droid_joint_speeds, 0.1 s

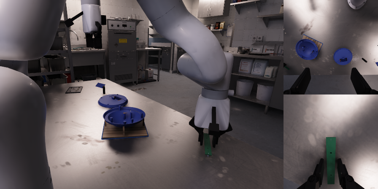R joints 35 30 -32 117 25 39 -52, 574 -294 31, 1 0 -100, -63 78 0, 33. L joints 50 -27 -15 126 -7 80 -143, 359 157 323, 0 1 -100, 0 100 1, 89. Camera 101 -587 343, 54 79 -30, 83 -56 1

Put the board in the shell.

[0.00, 0.00, 0.00, 0.00, 0.00, 0.00, 0.00, 1.00, 0.00, 0.00, 0.00, 0.00, 0.00, 0.00, 0.00, 0.00]
